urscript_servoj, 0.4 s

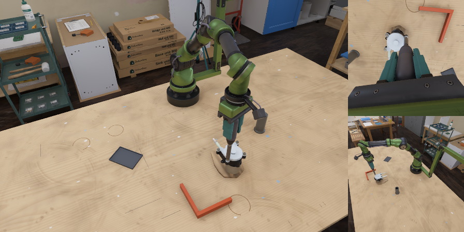R joints -9 41 -36 58 -11 106 110, 513 -82 230, 0 0 -100, 26 -96 0, 32. Camera 960 -464 783, -70 30 -65, 42 90 -4
servoj([-0.1599, 0.7110, -0.6338, 1.0096, -0.1913, 1.8569, 1.9239])
rq_move(168)

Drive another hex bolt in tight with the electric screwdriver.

servoj([-0.1604, 0.7146, -0.6332, 1.0185, -0.1822, 1.8406, 1.9286])
rq_move(255)
